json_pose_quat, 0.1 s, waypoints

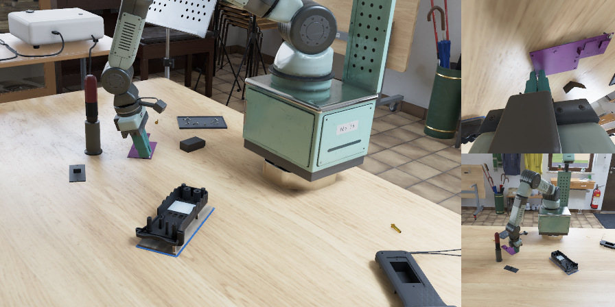R 293 -284 785, -31 5 -95, -68 -71 18, 6. Camera 1019 914 1405, -59 -70 -40, -78 63 6
{"arm": {"position": [0.293, -0.284, 0.785], "rotation": [0.036, 0.911, -0.381, -0.155], "gripper": 0.006}}

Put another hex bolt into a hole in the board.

{"arm": {"position": [0.294, -0.284, 0.785], "gripper": 0.000}}
